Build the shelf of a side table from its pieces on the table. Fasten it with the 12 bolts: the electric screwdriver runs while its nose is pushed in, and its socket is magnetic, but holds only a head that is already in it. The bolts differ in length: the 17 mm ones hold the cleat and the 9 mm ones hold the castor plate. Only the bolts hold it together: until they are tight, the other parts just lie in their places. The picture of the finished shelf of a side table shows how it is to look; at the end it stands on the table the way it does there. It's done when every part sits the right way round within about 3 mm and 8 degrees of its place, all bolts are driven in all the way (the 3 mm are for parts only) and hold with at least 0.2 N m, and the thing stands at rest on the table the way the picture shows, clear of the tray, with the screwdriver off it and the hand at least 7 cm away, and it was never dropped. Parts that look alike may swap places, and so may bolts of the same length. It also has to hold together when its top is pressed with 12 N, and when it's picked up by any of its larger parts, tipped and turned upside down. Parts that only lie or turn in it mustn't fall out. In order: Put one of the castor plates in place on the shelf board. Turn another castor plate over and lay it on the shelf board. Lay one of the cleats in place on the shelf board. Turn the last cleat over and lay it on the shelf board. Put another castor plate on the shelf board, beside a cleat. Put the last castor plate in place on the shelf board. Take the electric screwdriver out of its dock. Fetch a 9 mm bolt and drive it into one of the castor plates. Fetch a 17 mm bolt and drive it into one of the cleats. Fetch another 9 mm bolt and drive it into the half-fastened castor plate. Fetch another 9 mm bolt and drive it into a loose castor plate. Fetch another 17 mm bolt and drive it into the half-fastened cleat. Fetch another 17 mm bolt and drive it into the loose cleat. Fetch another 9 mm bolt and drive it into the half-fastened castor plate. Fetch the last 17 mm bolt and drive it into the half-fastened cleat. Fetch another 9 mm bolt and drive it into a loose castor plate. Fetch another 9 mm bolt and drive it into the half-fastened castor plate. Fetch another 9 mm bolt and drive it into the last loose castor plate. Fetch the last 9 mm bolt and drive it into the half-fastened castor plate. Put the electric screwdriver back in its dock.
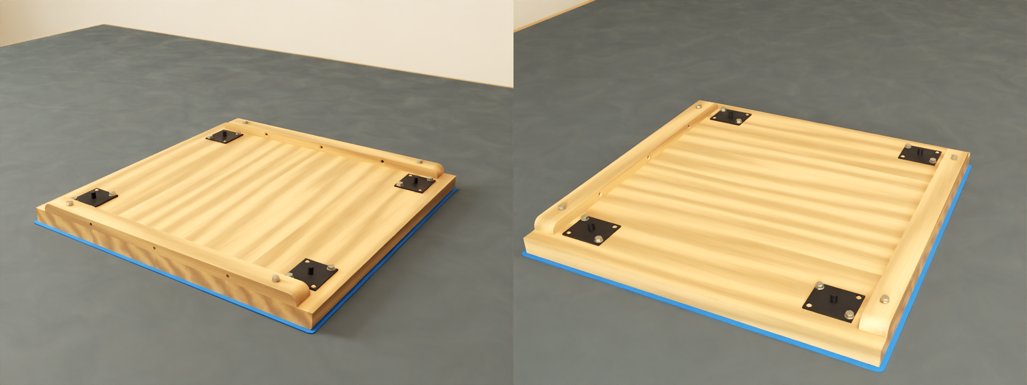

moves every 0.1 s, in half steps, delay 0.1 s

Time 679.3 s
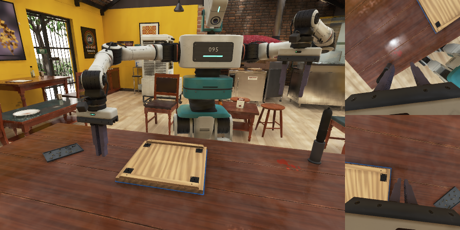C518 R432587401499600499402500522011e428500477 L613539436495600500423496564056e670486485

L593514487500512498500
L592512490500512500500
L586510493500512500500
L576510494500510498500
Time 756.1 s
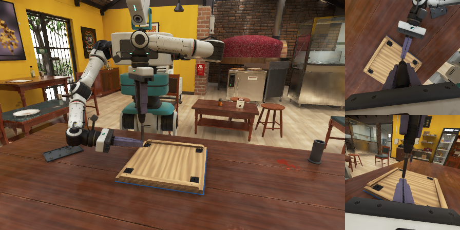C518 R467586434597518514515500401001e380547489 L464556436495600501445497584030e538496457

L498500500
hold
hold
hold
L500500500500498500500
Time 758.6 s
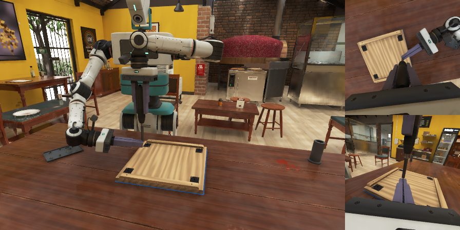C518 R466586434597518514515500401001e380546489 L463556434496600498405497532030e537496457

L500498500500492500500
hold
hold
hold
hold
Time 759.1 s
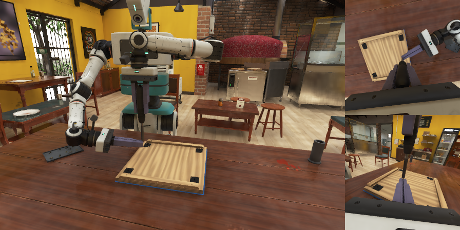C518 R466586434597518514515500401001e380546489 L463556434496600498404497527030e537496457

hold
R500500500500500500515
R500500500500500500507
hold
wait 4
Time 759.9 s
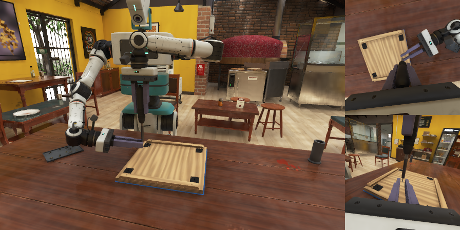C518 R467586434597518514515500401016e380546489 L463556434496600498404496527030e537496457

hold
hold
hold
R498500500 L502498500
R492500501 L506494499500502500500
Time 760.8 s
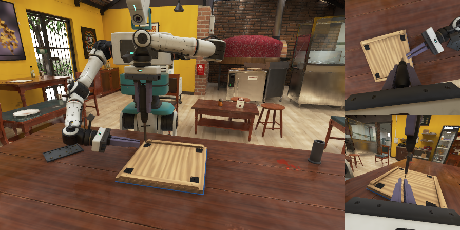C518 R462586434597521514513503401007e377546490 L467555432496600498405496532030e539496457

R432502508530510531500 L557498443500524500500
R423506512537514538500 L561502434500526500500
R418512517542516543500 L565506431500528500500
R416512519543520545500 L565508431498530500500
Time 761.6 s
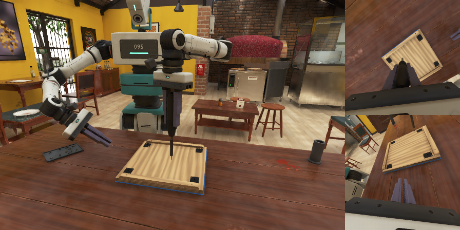C518 R429591438572568513467550420007e347529496 L496558404495600501426496567030e547496460

R417506523531538545500 L564504438498528500500
R416506521527540546500 L555508445498526500500
R416506517525542546500 L542514452498522498500
R413504514520544545500 L529520466500514498500
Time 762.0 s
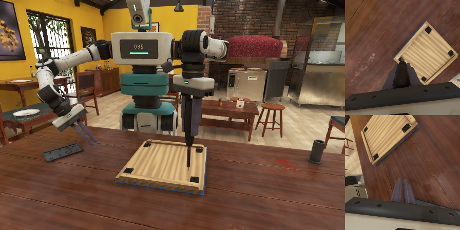C518 R410594441548587511429546447007e338519498 L510560391495600502441496581030e543496459

R413504514516546544500 L517520481500508498500
R413502516512548545500 L506516491498504498500
R415502515508546543500 L502510498
R425508513505540538500 L500506500
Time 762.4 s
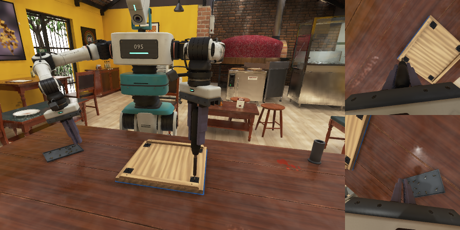C518 R389596444520598509404521481007e334511501 L513565388496600501445497584030e539497457

R439516513503534530500
R459518509502524520500
R477518506500514512500
R489516504
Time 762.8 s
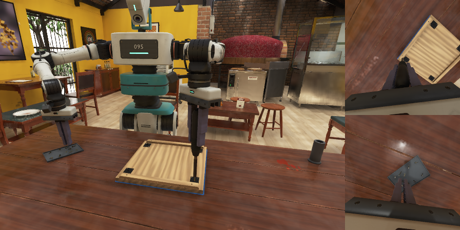C518 R377600446502600508400502504007e333509502 L513566388496600501445497584030e539498457

R496514501500500502500
R500508500
hold
hold
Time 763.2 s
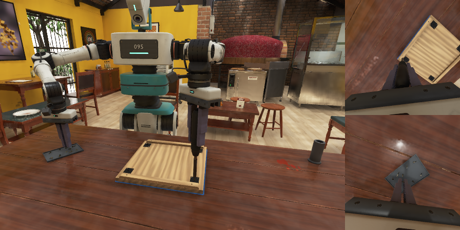C518 R376602446500600508400500505007e333510502 L513565388496600501445497584030e539498457

hold
hold
hold
hold
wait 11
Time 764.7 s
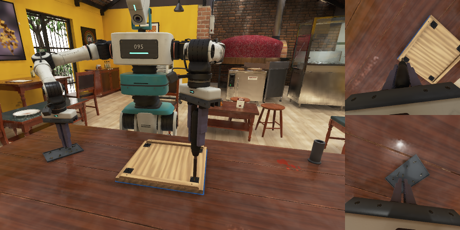C518 R376602446500600508400500505007e333510502 L513565388496600501445497584030e539498457

hold
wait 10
R500506498 L496498499
R501512496 L493500497
R501516496 L489504496
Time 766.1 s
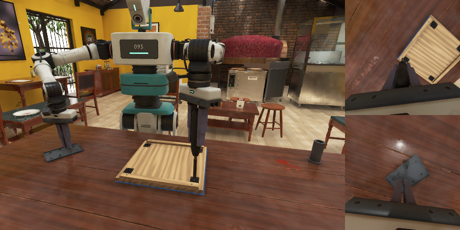C518 R376602446500600508400500505007e333511501 L513565387496600501445497584030e538498457

R501518496e506500491 L489508494
R502516498 L493506497
R502512498 L500504500
R502510500 L500502500
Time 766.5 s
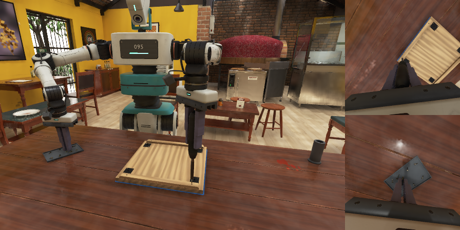C518 R376606445500600508400500505007e335511500 L511567386496600501445497584030e536499456

R500508500 L500502500
R500506500 L500502500
R500504500500502500493 L500502500
L500502500
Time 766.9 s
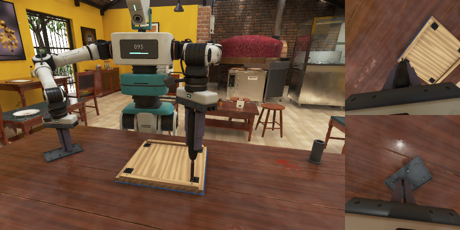C518 R376608445500600508400500505007e335512500 L511568386496600501445497584030e536499456

R500504500500500500500
hold
hold
hold
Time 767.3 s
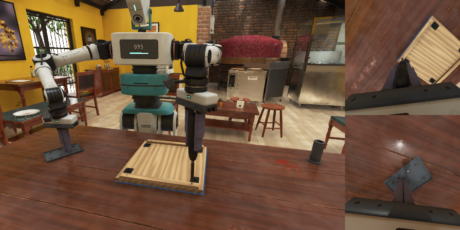C518 R376608445500600508400500506001e335512499 L511569386496600501445497584030e536499456

hold
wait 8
R498500502 L500502500
R498492502 L500506498
R506482499500496498500 L500508500
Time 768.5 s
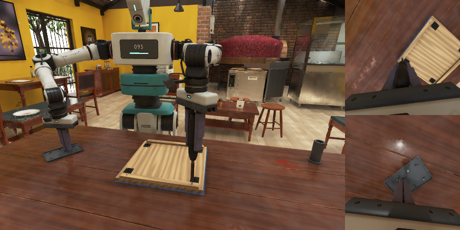C518 R376608445500600508400500506001e335512500 L511569386496600501445497584030e536499456

R519474494499490492500 L498506500
R535472492499480484500 L500504500
R551474491500470476500
R571480487496460466500
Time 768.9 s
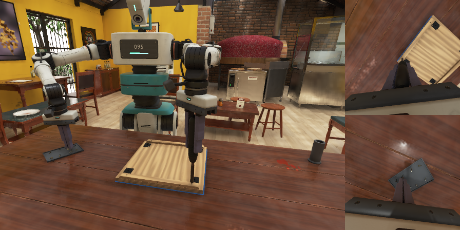C518 R381603444506600508400506497001e335511500 L511570386496600501445497584030e535500456

R587490486493450459500 L500502498
R595492485488448455500
R596490483486448454500 L502502498
R598486480479448453500 L504502501
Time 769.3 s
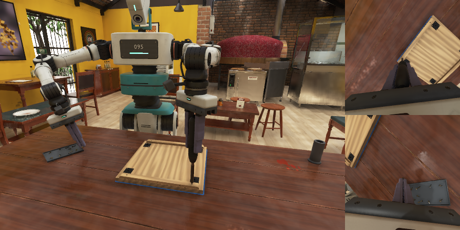C518 R400599442532594510414533462001e337514498 L511570386497600502445497584030e535500456

R598484478475452454500 L505502503
R596482481471454454500 L503502506
R594482483467456453500 L497504505
R594486483465460451500 L496504501
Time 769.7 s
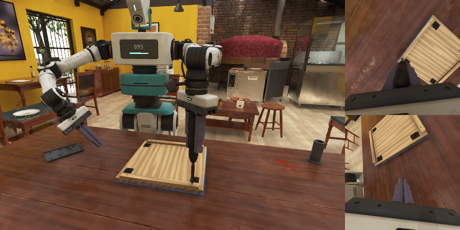C518 R423594438559580512450548428001e344523495 L512570387496600501445497584030e537500457

R594488481461462452500 L494504499
R594488479457466453500 L495502497
R591486477455470453500 L499502496
R588486480456476457500 L501504496
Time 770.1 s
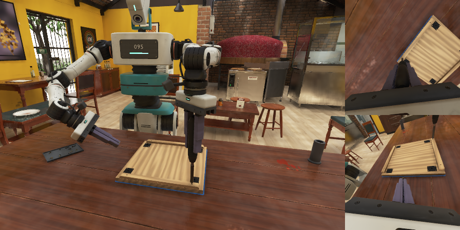C518 R444589436581557513491534406001e355535493 L511570386497600501445497584030e535500456

R582486483461482462500 L502508500
R571490489471486473500 L502512502
R556494496478492482500 L502514502
R538498499488496490500 L502514500
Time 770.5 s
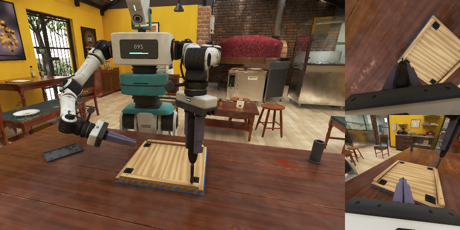C518 R461586434593535514513506401001e370543490 L511571386496600501445497584030e535500456

R525500502 L500512500
R514500501
hold
R500502500500500500500
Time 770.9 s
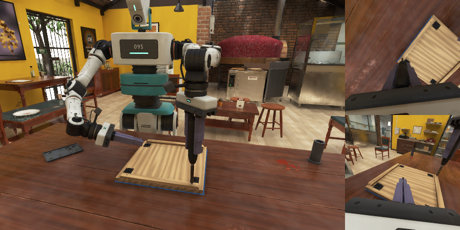C518 R467585434594532513514500401001e374544490 L511572386496600501445497584030e535501456

L502512502
R500500498
hold
hold
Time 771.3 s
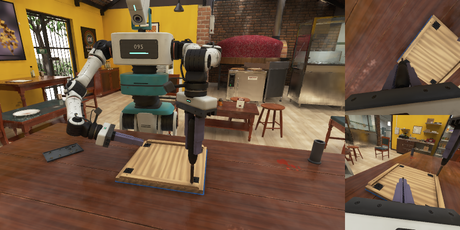C518 R467585434594532513514500401001e374545490 L511572386496600501445497584030e535501456

L500512502
hold
hold
L502510500
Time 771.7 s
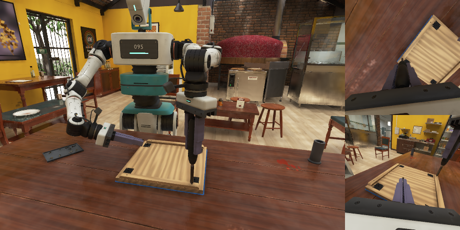C518 R467585434594532513514500401001e374545490 L511572386496600501445497584030e536501457

hold
hold
hold
hold
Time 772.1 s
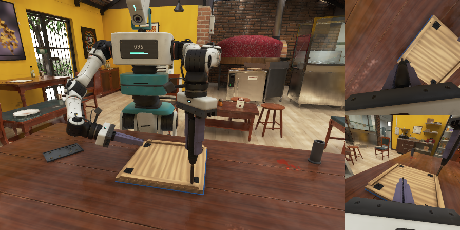C518 R467585434594532513514500401001e374545490 L511572386496600501445497584030e535501456

L502510502
hold
hold
hold
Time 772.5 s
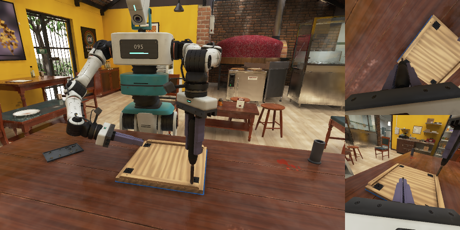C518 R467585434594532513514500401001e374545490 L511572386496600501445497584030e536501457

hold
hold
hold
hold
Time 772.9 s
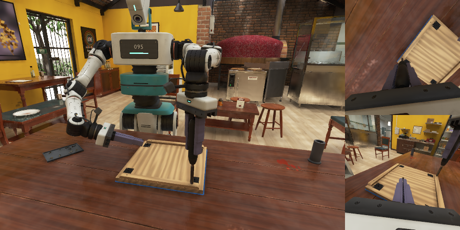C518 R467585434594532513514500401001e374545490 L511572386496600501445497584030e536501457

hold
hold
L500510500
hold
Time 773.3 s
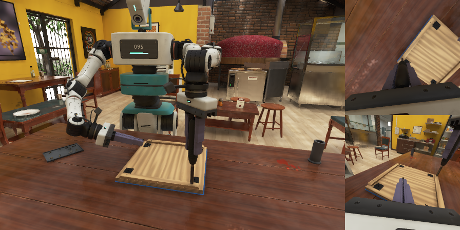C518 R467585434594532513514500401001e374545490 L511572386496600501445497584030e536501457

L500510500
hold
L500510500
hold
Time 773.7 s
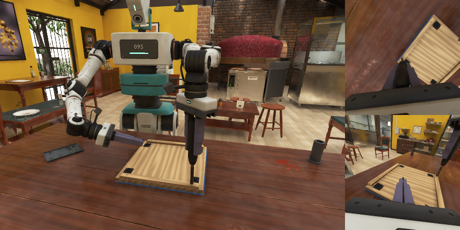C518 R467585434594532513514500401001e374544490 L511572386496600501445497584030e535501456

L500510500
L500512502
hold
hold
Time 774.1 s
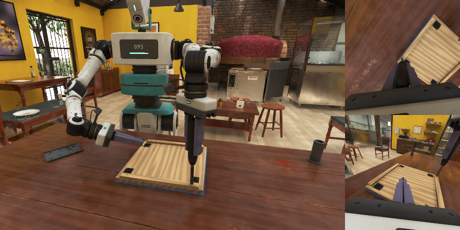C518 R467585434594532513514500401001e374544490 L511573386496600501445497584030e535501456

hold
hold
L502510500
hold
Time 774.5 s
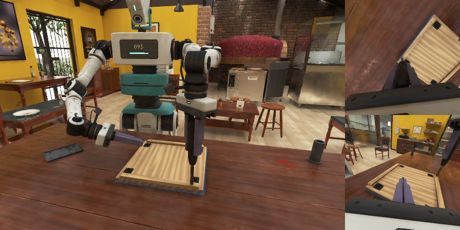C518 R467585434594532513514500401001e374545490 L511573386496600501445497584030e535501456

L502510502
hold
hold
hold
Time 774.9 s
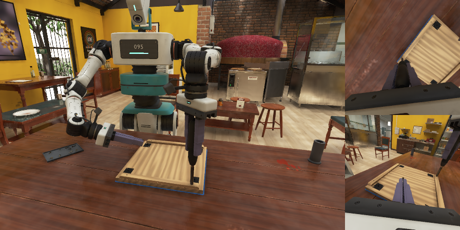C518 R467585434594532513514500401001e374545490 L511573386496600501445497584030e536501457

hold
hold
hold
hold
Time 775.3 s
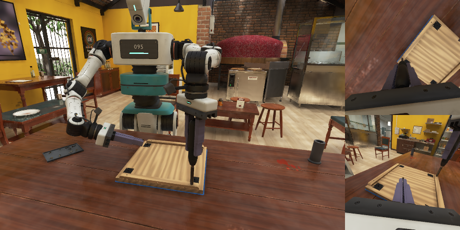C518 R467585434594532513514500401001e374545490 L511573386496600501445497583030e536501457

L500510500
hold
hold
L502508502
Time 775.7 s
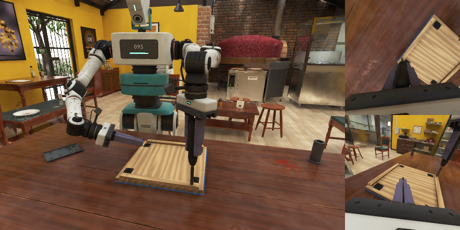C518 R467585434594532513514500401001e374544490 L511573386496600501445497584030e535501456

hold
L502510502
hold
hold
L502512500
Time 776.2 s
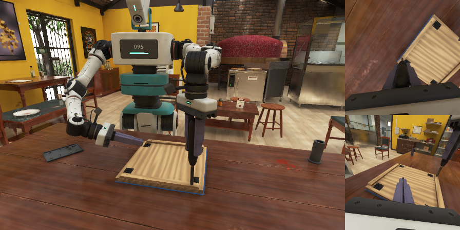C518 R467585434594532513514500401001e374544490 L511573386496600501445497584030e536502457

hold
L500512500
hold
hold
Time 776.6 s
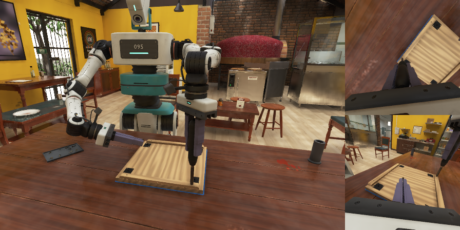C518 R467585434594532513514500401001e374544490 L511573386496600501445497584030e535502456

hold
hold
hold
hold
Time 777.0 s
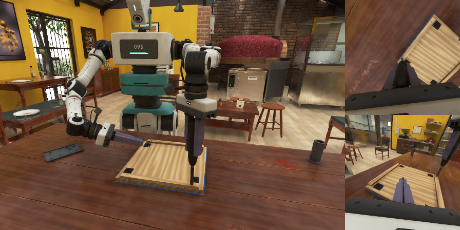C518 R467585434594532513514500401001e374545490 L511573386496600501445497584030e535502456

hold
hold
hold
hold
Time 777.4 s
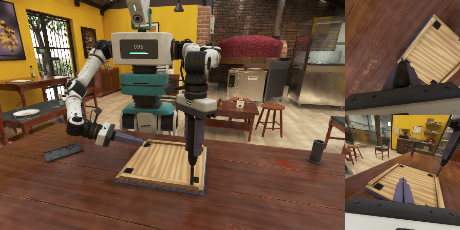C518 R467585434594532513514500401001e374545490 L511573386496600501445497584030e535502456

hold
hold
hold
hold
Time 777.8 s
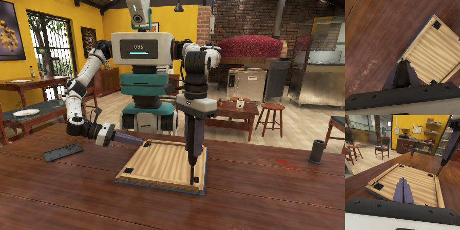C518 R467585434594532513514500401001e374545490 L511573386496600501445497584030e535502456

hold
hold
hold
L502506500
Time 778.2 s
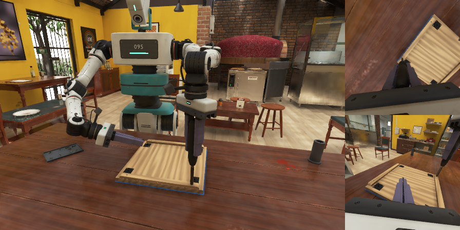C518 R467585434594532513514500401001e374544490 L511573386496600501445497584030e535502456

L500498500
L499484504
L496472509
L484458523
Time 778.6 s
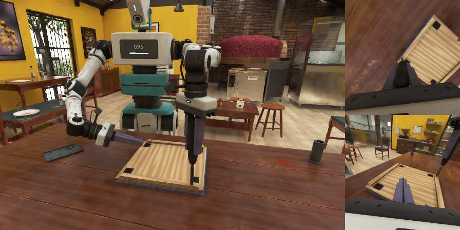C518 R467585434594532513514500401001e374545490 L511572386497600501445497584030e536501457

L468454536
L450460550
L440468560
L436470564
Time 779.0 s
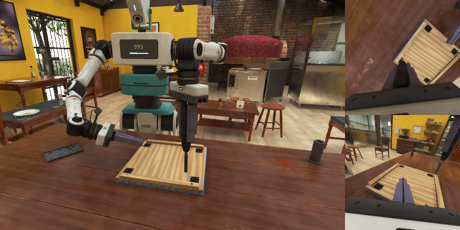C518 R467585434594532513514500401001e374544490 L504563394497600501445498584030e542498458

L434470563502500502500
L434472563
L433474567
L435474569
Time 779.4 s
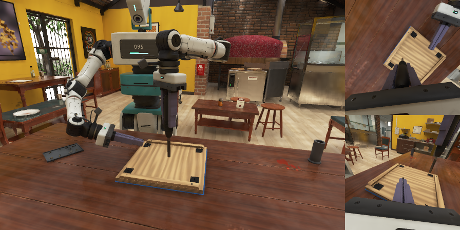C518 R467585434594532514514500401001e374544490 L490558408496600501445497584030e545496459

L437474568e489486496
L439474570
L441476568
L446484561
